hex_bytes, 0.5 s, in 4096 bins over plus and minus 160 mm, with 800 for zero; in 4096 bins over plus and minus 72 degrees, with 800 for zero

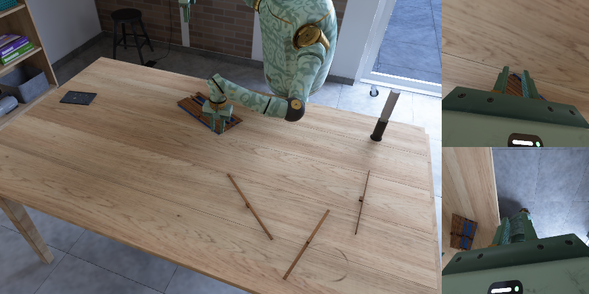R -167 681 1686, -1 100 0, 14 0 99, 27. L -9 890 1066, -1 100 1, -96 -1 28, 28. Base. Camera 948, 0 68 73, 100 -1 0

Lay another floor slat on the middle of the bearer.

800800800800800800C19CD45588058007FF601B56800800800
